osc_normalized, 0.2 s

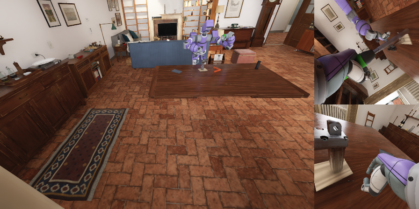R 682 -185 824, 14 12 -98, 70 -71 1, 5, tips 18 32 107, 18 61 108, 6 43 74, -10 41 66. L 603 176 1147, 96 -25 -9, 25 96 8, 0, tips 14 -39 123, 17 -47 124, 7 -40 76, -10 -39 73. Base. Camera 2776 -626 1571, -80 -9 -59, -7 100 -5

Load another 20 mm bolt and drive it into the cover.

[0.000, 0.000, 0.000, 0.000, 0.000, 0.000, 0.89, 0.000, 0.000, 0.000, 0.000, 0.000, 0.000, 0.000, 0.000, 0.000, 0.000, 0.000, 0.000, 0.000, 0.000, 0.000, 0.000, 0.000, 0.000, 1.00, 0.000, 0.000, 0.000, 0.000, 0.000, 0.000, 0.000, 0.000, 0.000, 0.000, 0.000, 0.000, 0.005, -0.006, 0.000]
